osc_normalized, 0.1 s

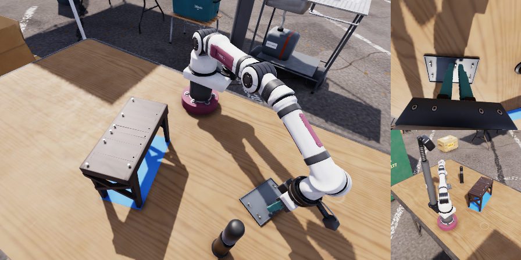R 325 432 31, -6 -12 -99, 87 -49 0, 11. Camera 645 293 619, -59 -28 -76, -49 87 7

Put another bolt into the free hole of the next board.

[0.000, 0.000, -0.014, 0.000, 0.000, 0.014, 0.72]
